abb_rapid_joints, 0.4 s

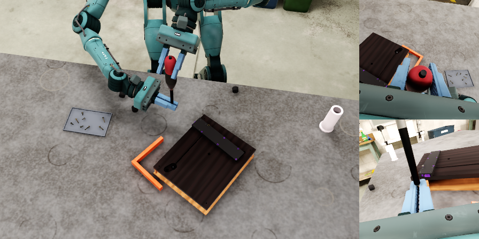R joints 47 35 -48 74 -52 36 -76, 632 -102 843, 49 86 -12, 87 -50 0, 4. L joints 94 -1 -70 62 -126 63 35, 653 -119 1038, 70 -40 -59, -49 -87 0, 34. Torso joints 260. Base. Camera 1319 -153 1830, -54 6 -84, 10 100 0
T_ROB_R: MoveAbsJ [47.1,35.1,-47.7,74.4,-52.3,35.9,-75.7], vmax, fine, tool0;
T_ROB_R: g_MoveTo 4.0;
T_ROB_L: MoveAbsJ [94.1,-0.8,-70.1,62.3,-125.6,63.4,35.1], vmax, fine, tool0;
T_ROB_L: g_MoveTo 33.6;
Set_torso [259.9];
Set_base [0.0,0.0,0.0];

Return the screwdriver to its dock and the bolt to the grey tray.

T_ROB_R: MoveAbsJ [47.0,35.2,-47.6,74.5,-52.3,35.9,-75.6], vmax, fine, tool0;
T_ROB_R: g_MoveTo 7.0;
T_ROB_L: MoveAbsJ [94.0,-0.5,-70.1,62.4,-125.5,63.4,34.8], vmax, fine, tool0;
T_ROB_L: g_MoveTo 10.5;
